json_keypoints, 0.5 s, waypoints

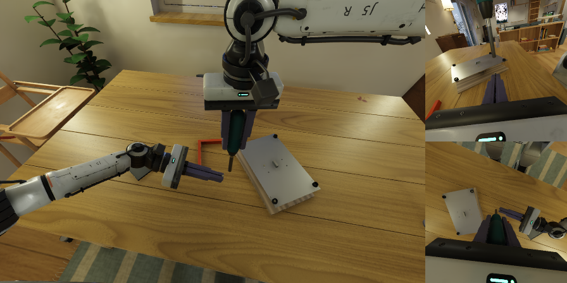R 416 -38 1033, 0 0 -100, -6 100 0, 31. L 424 -8 852, -9 -95 -30, -100 9 0, 2. Base. Camera 148 3 1351, 65 2 -76, 4 -100 0
{"right": {"points": [416.4, -37.6, 1153.3, 417.9, -63.3, 1033.4, 414.7, -12.6, 1033.2]}, "left": {"points": [434.5, 106.0, 887.8, 413.1, -7.1, 852.3, 434.6, -9.1, 852.4]}, "base": [0.0, 0.0, 0.000]}

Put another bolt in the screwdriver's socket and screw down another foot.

{"right": {"points": [421.8, -20.2, 1135.2, 423.9, -29.8, 1015.2, 420.3, -9.6, 1015.3]}, "left": {"points": [434.4, 106.2, 887.8, 413.8, -7.0, 852.3, 433.8, -8.9, 852.4]}}
